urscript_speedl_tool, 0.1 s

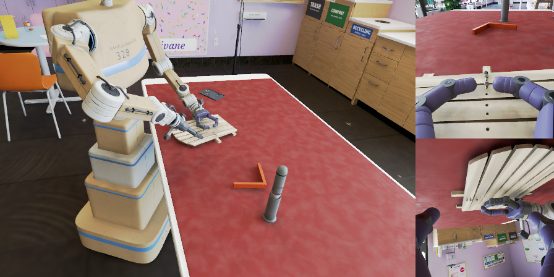R -37 652 1043, 42 65 64, -73 -19 66, 110, tips 0 -64 146, 0 63 147. L 67 717 1169, 53 17 -83, -84 -1 -54, 17, tips 0 17 130, 0 -17 131. Base. Camera 758, 3 56 83, 100 -6 0

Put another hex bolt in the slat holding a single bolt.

speedl(in_tool([0.000, 0.000, 0.000, 0.00, 0.00, 0.00]), a=5) # right
rq_move(33) # right
set_thumb([0.000, 0.000, 0.000]) # right
set_index([0.000, 0.000, 0.000]) # right
speedl(in_tool([-0.029, -0.084, -0.133, 0.00, -0.48, -0.28]), a=5) # left
rq_move(224) # left
set_thumb([0.000, 0.000, 0.000]) # left
set_index([0.000, 0.000, 0.000]) # left
set_base([0.000, 0.000, 0.00])
